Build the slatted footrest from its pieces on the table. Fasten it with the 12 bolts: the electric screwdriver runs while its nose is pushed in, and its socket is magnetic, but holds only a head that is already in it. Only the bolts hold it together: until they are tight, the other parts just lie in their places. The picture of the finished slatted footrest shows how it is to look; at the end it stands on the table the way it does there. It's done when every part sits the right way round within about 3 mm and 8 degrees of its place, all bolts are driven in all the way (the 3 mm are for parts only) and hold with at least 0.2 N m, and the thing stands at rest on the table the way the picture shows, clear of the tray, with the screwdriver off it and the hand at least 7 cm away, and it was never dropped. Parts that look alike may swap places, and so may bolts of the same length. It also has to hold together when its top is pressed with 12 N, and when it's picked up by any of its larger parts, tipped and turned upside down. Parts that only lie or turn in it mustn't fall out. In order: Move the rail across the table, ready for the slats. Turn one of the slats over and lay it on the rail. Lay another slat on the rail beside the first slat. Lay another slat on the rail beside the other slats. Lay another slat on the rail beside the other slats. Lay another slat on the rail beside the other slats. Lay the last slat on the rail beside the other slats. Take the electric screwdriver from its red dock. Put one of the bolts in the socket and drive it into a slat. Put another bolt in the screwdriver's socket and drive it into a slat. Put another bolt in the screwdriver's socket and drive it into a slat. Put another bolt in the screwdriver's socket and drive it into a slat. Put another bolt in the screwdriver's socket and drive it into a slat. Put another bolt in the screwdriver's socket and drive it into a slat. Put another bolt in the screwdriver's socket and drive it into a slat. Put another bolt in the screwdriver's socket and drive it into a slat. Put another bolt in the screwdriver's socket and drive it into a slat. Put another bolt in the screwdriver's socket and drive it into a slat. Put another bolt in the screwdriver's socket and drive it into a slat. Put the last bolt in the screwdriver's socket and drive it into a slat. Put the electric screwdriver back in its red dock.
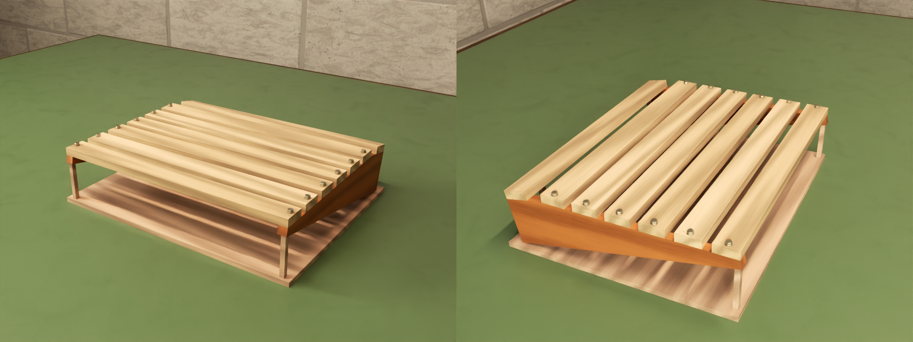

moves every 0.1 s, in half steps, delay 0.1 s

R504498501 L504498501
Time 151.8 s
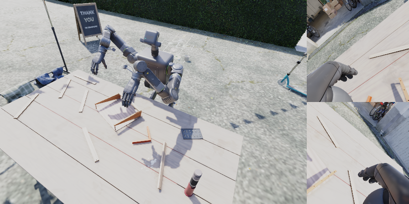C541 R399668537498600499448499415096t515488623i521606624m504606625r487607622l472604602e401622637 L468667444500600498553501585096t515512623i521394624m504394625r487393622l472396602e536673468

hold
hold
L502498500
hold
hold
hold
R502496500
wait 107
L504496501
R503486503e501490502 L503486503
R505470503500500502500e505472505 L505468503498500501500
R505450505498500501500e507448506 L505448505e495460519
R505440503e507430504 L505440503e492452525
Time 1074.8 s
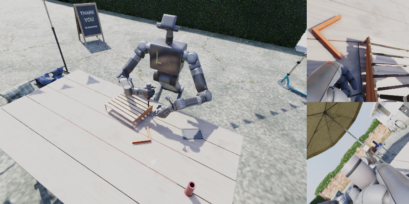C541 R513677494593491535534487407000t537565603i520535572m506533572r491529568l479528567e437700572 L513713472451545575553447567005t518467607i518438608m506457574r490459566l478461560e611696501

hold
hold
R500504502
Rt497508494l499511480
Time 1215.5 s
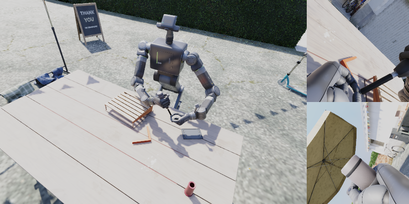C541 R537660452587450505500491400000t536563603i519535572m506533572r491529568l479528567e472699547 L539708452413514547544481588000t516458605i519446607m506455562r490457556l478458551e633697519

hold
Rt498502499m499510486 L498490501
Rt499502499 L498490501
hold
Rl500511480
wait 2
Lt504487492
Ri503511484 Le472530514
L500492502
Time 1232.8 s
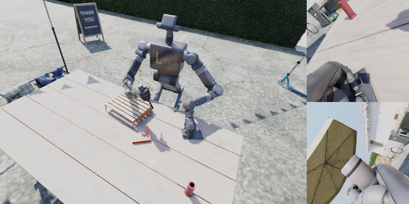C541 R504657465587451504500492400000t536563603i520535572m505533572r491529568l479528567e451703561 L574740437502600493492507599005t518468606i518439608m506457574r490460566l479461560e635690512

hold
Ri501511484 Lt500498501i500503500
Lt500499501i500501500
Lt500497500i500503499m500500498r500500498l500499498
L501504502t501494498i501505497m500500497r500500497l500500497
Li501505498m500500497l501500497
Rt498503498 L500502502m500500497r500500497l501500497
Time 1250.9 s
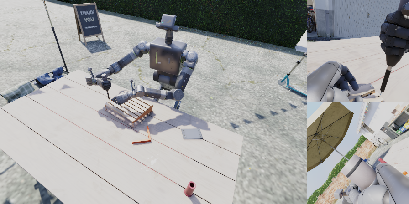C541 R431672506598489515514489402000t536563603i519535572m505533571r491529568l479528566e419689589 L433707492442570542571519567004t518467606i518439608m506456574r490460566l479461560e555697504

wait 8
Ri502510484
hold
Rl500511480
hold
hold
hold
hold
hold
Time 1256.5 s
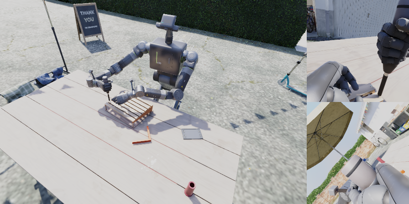C541 R433677506598491515514489402000t536563603i520535572m506533571r491529568l479528566e421690588 L433707492442570542571519567004t518467606i518439608m506456574r490460566l479461560e555697505

Rr499514484
hold
hold
hold
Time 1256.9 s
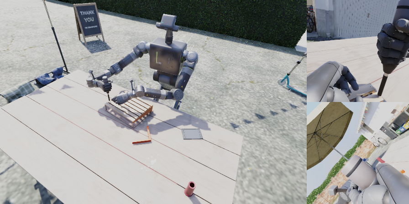C541 R433677506598491515514489402000t536563603i520535572m506533571r492529568l479528566e421690588 L433707492442570542571519567004t518467606i518439608m506456574r490460566l479461560e555697505

hold
R502504500l499511480
hold
hold
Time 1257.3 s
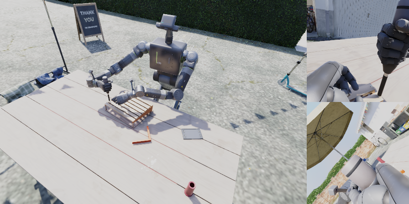C541 R433677506598491515514489402000t536563603i520535572m506533571r492529568l479528566e421690588 L433707492442570542571519567004t518467606i518439608m506456574r490460566l479461560e555697505

hold
hold
Rr498513484e552548464
hold
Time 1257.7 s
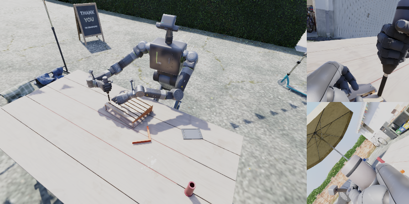C541 R433677506598491515514489402000t536563603i520535572m506533571r492529568l479528566e421690588 L433707492442570542571519567004t518467606i518439608m506456574r490460566l479461560e555697505

R504506501
R504504501
R503506503
R503504503
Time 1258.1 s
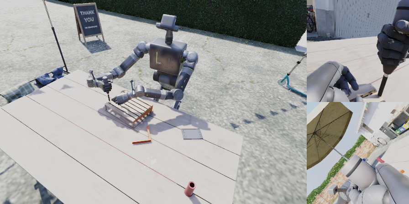C541 R433678506599491515514489402000t536563603i520535572m506533571r491529568l479528566e427696583 L433707492442570542571519567004t518467606i518439608m506456574r490460566l479461560e555697504

hold
R504504501
R504506501
hold
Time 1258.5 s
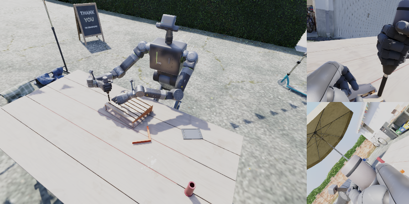C541 R433678506598491515514488402000t536563603i520535572m506533571r491529568l479528566e427697583 L433707492442570542571519567004t518467606i518439608m506456574r490460566l479461560e555697504

hold
hold
R502506500
hold
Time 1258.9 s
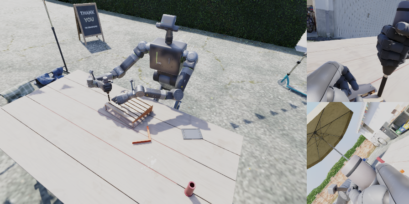C541 R433678506599492515514488402000t536563603i520535572m506533571r491529568l479528566e427697583 L433707492442570542571519567004t518467606i518439608m506456574r490460566l479461560e555697504

hold
hold
R502506500
hold
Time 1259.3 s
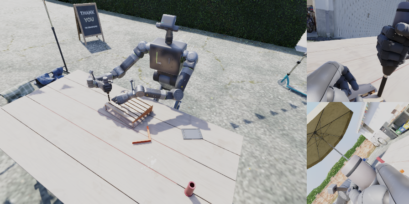C541 R433678506599491515514488402000t536563603i520535572m506533571r491529568l479528566e427697583 L433707492442570542571519567004t518467606i518439608m506456574r490460566l479461560e555697504

hold
hold
Ri501511484
R502506500l500511480
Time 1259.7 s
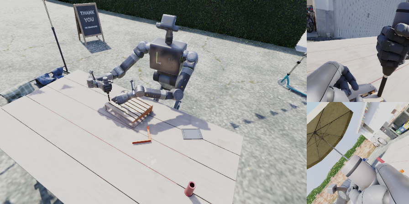C541 R433678506599491515514488402000t536563603i520535572m506533571r491529568l479528566e427697583 L433707492442570542571519567004t518467606i518439608m506456574r490460566l479461560e555697504

hold
hold
R504506501
Rl499511480
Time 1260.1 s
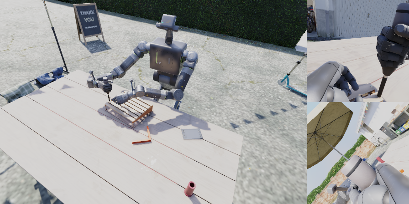C541 R433679506598491515514489402000t536563603i519535572m506533571r491529568l479528566e427697583 L433707492442570542571519567004t518467606i518439608m506456574r490460566l479461560e555697504

hold
R502506500
hold
hold
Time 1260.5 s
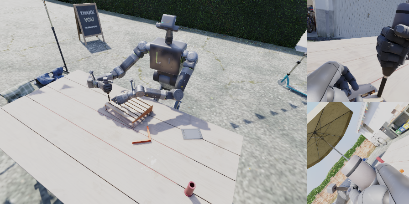C541 R433679506599492515514489402000t536563603i519535572m506533571r491529568l479528566e427697583 L433707492442570542571519567004t518467606i518439608m506456574r490460566l479461560e555697504

hold
hold
R502506500
hold
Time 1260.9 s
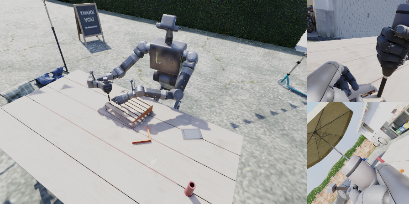C541 R433679506598492516515488402000t536563603i519535572m506533571r491529568l479528566e427697583 L433707492442570542571519567004t518467606i518439608m506456574r490460566l479461560e555697504

hold
Ri502510484
R502506500
hold
hold
hold
hold
Rm499510487
hold
hold
hold
hold
hold
hold
Rm500510487
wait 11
Rr498513484
Rl500511481
hold
hold
hold
Rm500509486 Lt500500501i500499501
Lt500505507i498493509
Lt500520516i497477516
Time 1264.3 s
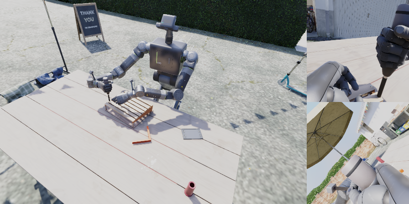C541 R433679506599492515514488402000t536563603i520535572m506533571r491529568l479528566e427697583 L433707492442570542571519567005t518467606i518438609m506456574r490460566l479461560e555697504

Lt499535517i497463514
Lt498537510i499466506
Lt499526502i501481500
Rl499511481 Lt499512498i501492498
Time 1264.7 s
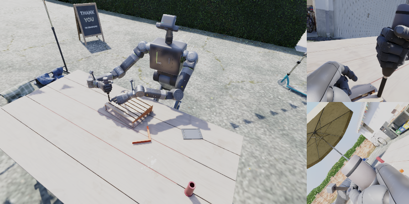C541 R433679506599492515514488402000t536563603i520535572m506533571r491529568l479528566e427697583 L433707492442570542571519567061t516504625i515399625m506456574r490460566l479461560e555697504

Lt499505499
hold
Li500499500
hold
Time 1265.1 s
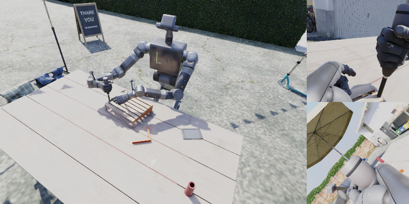C541 R433679506599492515514488402000t536563603i520535572m506533571r491529568l479528566e427697583 L433707492442570542571519567072t515512623i515394623m506456574r490460566l479461560e555697504

hold
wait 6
Rr498514484 L505496497t500491501i500504501
R502500500 L514490493t500485502i500510502
R499496498503500495500 L528482486t500485501i500511501
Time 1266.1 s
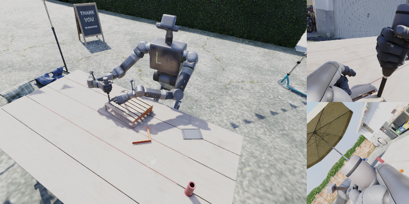C541 R433679506599492515514488402000t536563603i520535572m506533571r491529568l479528566e427697583 L433707492442570542571519567066t515508624i515397624m506456574r490460566l479461560e556697504

R491490487511500490500 L546474481t500488500i500513500
R482490475518500484500 L553472476494504499500t500490500i500512500
R472490464526500478500m499510487 L550476480487510495500t500487500i500512500
R465492458529500474500 L532484487476518490500t500486500i500513500
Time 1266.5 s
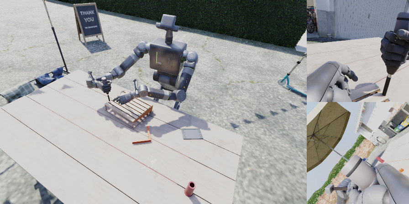C541 R430677502598484514513496401000t536563603i520535572m506533571r491529568l479528566e427694579 L442703488443571541572521566042t515492625i515413625m506456574r490460566l479461560e563696500

R466496456532500473500 L508504500465526483500t500489500i500512500
R466500456532502473500 L494518507458532479500t500491500i500512500
R466504456531502475500 L500524506458532479500t500492500i500512500
R472506462526500478500 L521522497463528483500t500491500i500512500
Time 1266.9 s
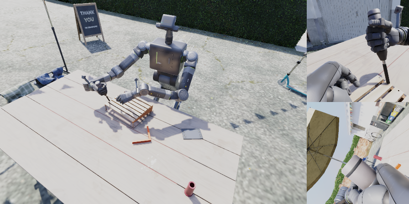C541 R422676493593464508514514402000t536563603i520535572m505533571r491529568l479528566e426687570 L443705487459586531585525546021t515478625i515428625m506456574r490460566l479461560e561688494

R487502478516500487500 L551520484474522487500t500490500i500512500
R500494494r499514484 L577514472484516492500t500490500i500505500
R505484503m500509486 L596510464489510493500t500496500i501505500
R505476505 L606506463493508494500t500499499
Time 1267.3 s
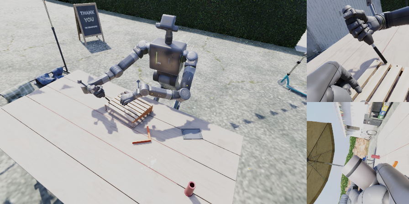C541 R419677489590456504516523404000t536563603i520535572m505534571r491529568l479528566e426684566 L452709484469593521592524530005t515468625i515440626m507456574r490460566l479461560e567687491

R503474505 L613508462495508495500t501492497i502511497m500500498r500500499l500500499e593490482
R503470503 L613508460495508495500t502483494i503518493m500500497r500500497l500500497
R506462500500500500500 L612508458496508493500t502478491i504522490m500500497l501500497
R516456496 L607510459496508493500t501483493i502515492m500500497r500500497
